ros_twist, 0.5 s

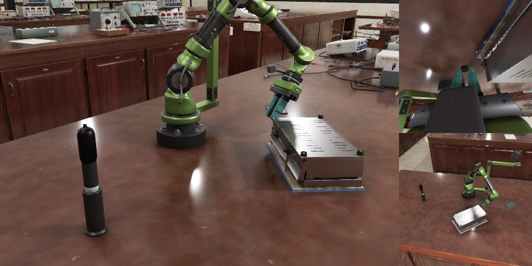R 232 208 84, -21 -46 -86, 91 -41 0, 15. Camera 789 -906 479, -58 74 -35, 79 62 0

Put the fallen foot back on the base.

twist: {linear: {x: 0.029, y: -0.038, z: 0.049}, angular: {x: -0.60, y: 0.21, z: 0.29}}
gripper: {position: 0.013}
